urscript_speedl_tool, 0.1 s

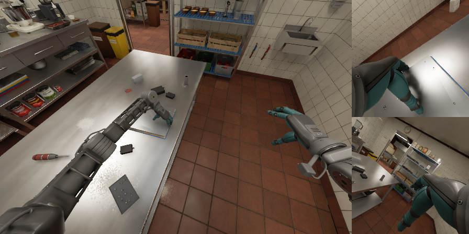R 366 374 229, 1 87 50, 0 -50 87, 96, tips 15 -12 123, 21 104 125, 4 106 126, -13 107 122. L -96 686 462, -20 98 6, -94 -21 28, 96, tips 15 12 123, 21 -109 123, 4 -106 126, -12 -107 122. Base. Head 20 53. Camera 1482, 0 80 59, 100 0 0

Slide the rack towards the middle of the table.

speedl(in_tool([0.000, 0.000, 0.000, 0.00, 0.00, 0.00]), a=5) # right
rq_move(0) # right
set_thumb([0.000, 0.000, 0.000]) # right
set_index([0.000, 0.000, 0.000]) # right
set_middle([0.000, 0.000, 0.000]) # right
set_ring([0.000, 0.000, 0.000]) # right
speedl(in_tool([-0.001, 0.006, 0.001, 0.00, 0.00, 0.00]), a=5) # left
rq_move(19) # left
set_thumb([0.000, 0.000, 0.000]) # left
set_index([0.000, 0.000, 0.000]) # left
set_middle([0.000, 0.000, 0.000]) # left
set_ring([0.000, 0.000, 0.000]) # left
set_base([0.000, 0.000, 0.00])
set_head([0.00, 0.00])
